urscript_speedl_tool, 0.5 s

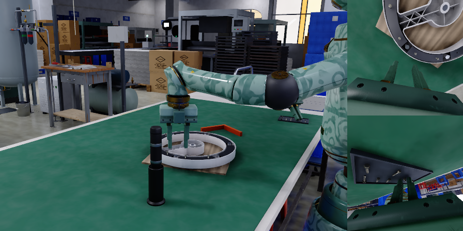R 657 398 1535, 24 71 -67, 94 0 34, 12. L 18 319 889, 1 100 -1, 100 -1 6, 38. Base. Camera 417, 0 25 97, 100 -1 0

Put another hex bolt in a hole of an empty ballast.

speedl(in_tool([-0.003, 0.000, -0.003, 0.00, 0.00, 0.00]), a=5) # right
rq_move(255) # right
speedl(in_tool([0.000, 0.000, 0.000, 0.00, 0.00, 0.00]), a=5) # left
rq_move(168) # left
set_base([0.000, 0.000, 0.000])
